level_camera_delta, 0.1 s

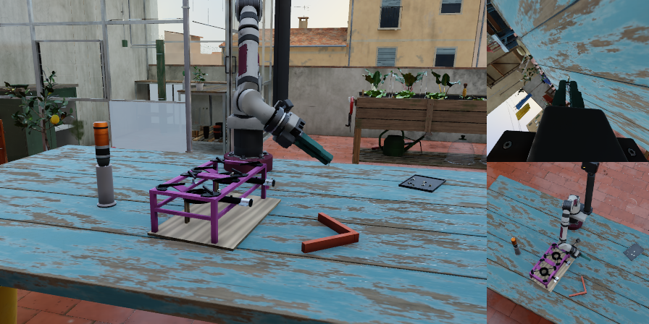R 209 237 1004, 81 58 -1, -44 63 64, 6. Camera 364, 0 24 97, 100 -1 0

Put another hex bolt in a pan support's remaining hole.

R463496483511526494494
